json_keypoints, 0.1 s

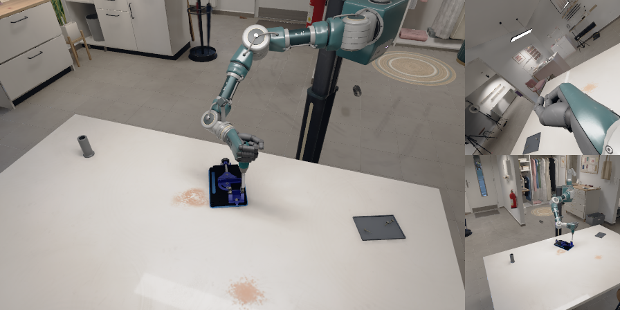R 99 -644 272, 82 57 -10, 57 -82 2, 0, tips 35 65 102, 20 40 66, 5 36 69, -9 30 66, -21 29 65. Base. Camera 549 -1209 886, -55 51 -66, 68 73 0
{"arm": {"points": [1.3, -712.2, 284.2, 93.5, -635.8, 271.4, 105.0, -652.2, 271.9], "thumb": [34.9, 64.8, 101.7], "index": [20.4, 40.3, 65.7], "middle": [5.4, 36.0, 68.8], "ring": [-8.9, 30.1, 66.0], "little": [-20.5, 28.8, 65.1]}, "base": [0.0, 0.0, 0.000]}

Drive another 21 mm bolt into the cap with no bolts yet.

{"arm": {"points": [1.2, -712.2, 284.6, 93.5, -635.9, 271.8, 104.9, -652.3, 272.3], "thumb": [34.7, 65.1, 101.4], "index": [20.3, 46.2, 57.6], "middle": [5.1, 43.0, 56.8], "ring": [-10.5, 42.9, 53.2], "little": [-21.2, 38.9, 48.1]}, "base": [0.1, 0.0, 0.000]}
